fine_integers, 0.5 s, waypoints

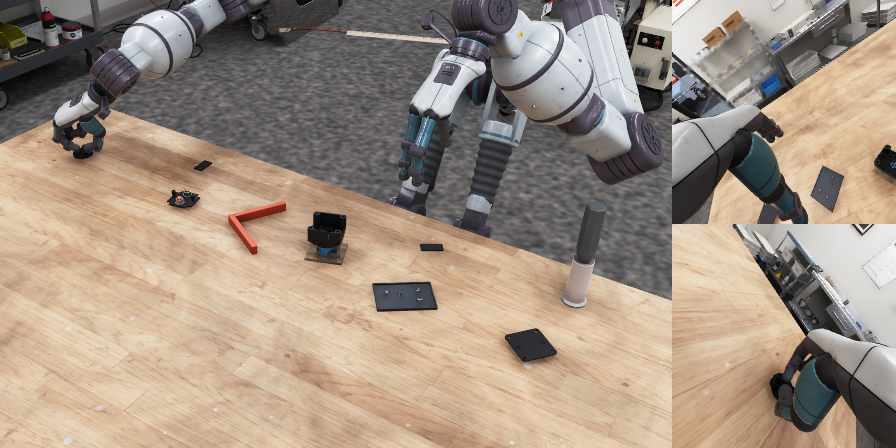R 664 -702 777, -18 -10 -98, 43 -90 2, 0, tips 24 44 134, 27 72 136, 9 55 80. L 697 218 1065, 0 0 -100, -100 0 0, 119, tips 21 14 152, 30 -130 154, 6 -130 154. Base. Camera 1772 676 1699, -71 -42 -56, -52 85 3
66361,-70161,77655,29914,6714,-3075,0,2410,4374,13367,2721,7179,13613,865,5503,7991,69686,21758,106538,22203,-22212,5,11900,2137,1353,15193,2994,-12959,15360,577,-13010,15448,0,0,0

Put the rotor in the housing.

66388,-70254,79950,29871,6852,-2915,0,2531,5150,13027,2849,6376,13195,866,5546,7844,69667,21766,106547,22204,-22213,8,11900,2134,1350,15194,2994,-12958,15361,577,-13009,15449,-11,-5,2
